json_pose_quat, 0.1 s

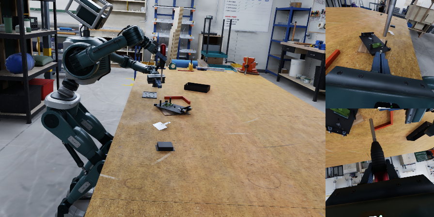R 476 32 277, 79 14 -60, -17 98 0, 34. L 461 73 99, 25 -93 -28, -97 -25 -4, 2. Base. Camera 433 -1713 511, 3 95 -30, 100 -1 6
{"right": {"position": [0.476, 0.032, 0.277], "rotation": [0.445, -0.077, 0.891, 0.039], "gripper": 0.034}, "left": {"position": [0.461, 0.073, 0.099], "rotation": [0.357, 0.624, -0.498, 0.485], "gripper": 0.002}, "base": [0.000, 0.000, 0.000]}

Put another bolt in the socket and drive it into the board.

{"right": {"position": [0.474, 0.038, 0.269], "rotation": [0.446, -0.077, 0.891, 0.040], "gripper": 0.000}, "left": {"position": [0.465, 0.056, 0.104], "rotation": [0.371, 0.628, -0.478, 0.489], "gripper": 0.000}}
